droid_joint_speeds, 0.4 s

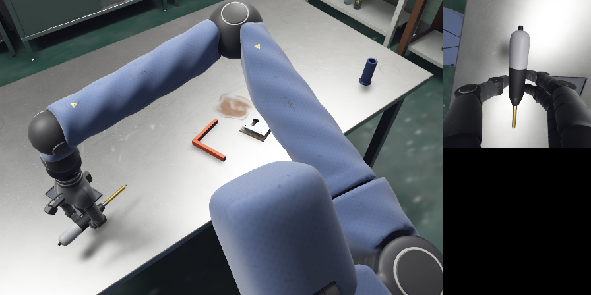R joints 109 2 -103 103 -72 15 163, 623 222 82, 1 4 -100, 88 48 3, 26, tips 0 -25 175, 15 24 178, -15 24 178. Torso joints 516. Base. Camera -23 142 997, 58 -30 -76, -45 -89 0

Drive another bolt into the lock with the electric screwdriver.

[0.05, 0.51, 0.18, 0.23, 0.11, 0.11, -0.08, 0.92, 0.000, 0.000, 0.000, 0.000, 0.000, 0.000, 0.000, 0.000, 0.000, -0.002, 0.000, 0.000, 0.000]
